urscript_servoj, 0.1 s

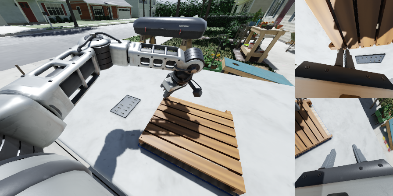R joints 103 59 -63 103 -88 89 -30, 490 -246 301, 56 26 -79, 82 -31 48, 52. L joints 98 23 -98 92 -102 100 -52, 496 137 78, 20 35 -91, -87 49 -1, 6. Torso joints 258. Base. Head 28 40. Camera 115 40 381, 68 36 -64, 47 -88 0
servoj([1.7939, 1.0335, -1.1054, 1.7966, -1.5330, 1.5620, -0.5279]) # right
rq_move(134) # right
servoj([1.7181, 0.4074, -1.7090, 1.6123, -1.7724, 1.7482, -0.9059]) # left
rq_move(241) # left
set_torso([0.258])
set_base([0.000, 0.000, 0.0000])
set_head([0.4887, 0.6999])

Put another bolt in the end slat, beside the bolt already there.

servoj([1.7154, 0.4079, -1.7104, 1.6165, -1.7743, 1.7463, -0.9018]) # left
rq_move(254) # left
set_head([0.4865, 0.6998])
